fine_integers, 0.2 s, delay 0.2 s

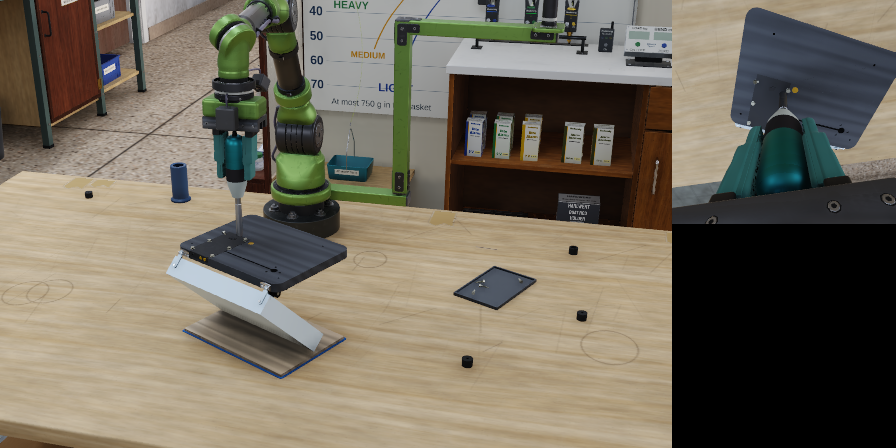R 458 33 301, 7 0 -100, -1 100 0, 36. Camera 1824 575 840, -88 -24 -40, -26 97 -1
45795,3265,30051,-214,30754,-42,3607

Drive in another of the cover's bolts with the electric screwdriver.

45600,4130,29803,-213,30765,-19,2608
